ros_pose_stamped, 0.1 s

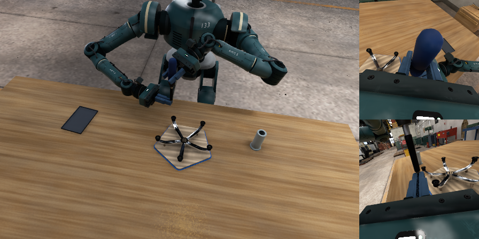R 434 -45 109, 26 97 0, 97 -26 -1, 3. L 449 -49 247, 64 -60 -47, -69 -73 0, 31. Base. Camera 1185 67 808, -68 -5 -73, -15 99 6
right_pose: {position: {x: 0.4344, y: -0.0446, z: 0.1089}, orientation: {x: -0.562, y: -0.430, z: -0.558, w: 0.433}}
right_gripper: {position: 0.0026}
left_pose: {position: {x: 0.4492, y: -0.0486, z: 0.2474}, orientation: {x: 0.797, y: -0.318, z: 0.478, w: 0.189}}
left_gripper: {position: 0.0312}
base: {forward: 0.0000, left: 0.0000, turn_left: 0.000}

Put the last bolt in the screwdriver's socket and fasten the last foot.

right_pose: {position: {x: 0.4336, y: -0.0446, z: 0.1125}, orientation: {x: -0.600, y: -0.421, z: -0.555, w: 0.394}}
right_gripper: {position: 0.0000}
left_pose: {position: {x: 0.4495, y: -0.0489, z: 0.2467}, orientation: {x: 0.810, y: -0.278, z: 0.488, w: 0.171}}
left_gripper: {position: 0.0003}
base: {forward: -0.0001, left: 0.0002, turn_left: 0.000}
